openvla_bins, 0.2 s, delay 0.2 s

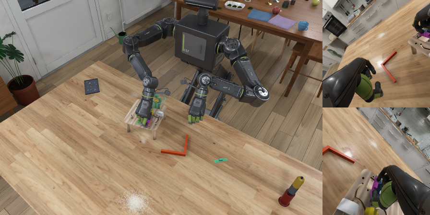R -76 82 1370, 1 72 70, -35 66 -67, 16, tips 17 25 107, 17 69 108, 6 44 69, -10 40 61, -21 40 55. L 164 67 1310, 2 70 71, 36 -67 65, 14, tips 18 -27 107, 17 -67 108, 7 -44 74, -10 -41 66, -21 -39 59. Base. Camera 1890, -2 -70 -71

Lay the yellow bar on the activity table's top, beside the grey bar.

128 124 124 128 128 128 28 128 132 127 129 125 126 128 128 126 128 128 125 128 129 126 128 128 128 128 128 128 37 128 128 128 128 128 128 128 128 128 128 128 128 128 128 128 128 128 128
